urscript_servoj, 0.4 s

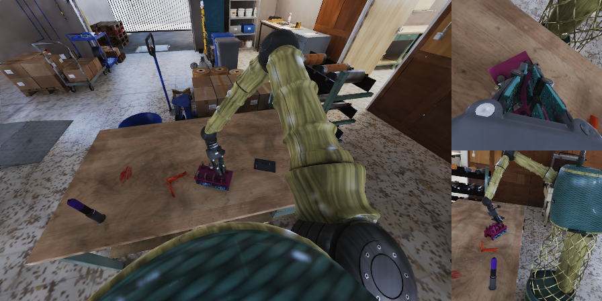R joints 115 24 21 102 -39 -58 26, 596 -242 888, -53 -2 -85, -7 100 1, 11. Torso joints 766. Base. Head -27 47. Camera 122 -36 1614, 61 -31 -73, -45 -89 0
servoj([2.0011, 0.4177, 0.3706, 1.7782, -0.6827, -1.0135, 0.4544])
rq_move(229)
set_torso([0.766])
set_base([0.000, 0.000, 0.0000])
set_head([-0.4715, 0.8190])

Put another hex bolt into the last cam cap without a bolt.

servoj([2.1401, 0.6083, 0.3089, 1.8907, -0.6852, -0.8776, 0.4094])
rq_move(231)
set_base([0.000, 0.000, 0.0002])
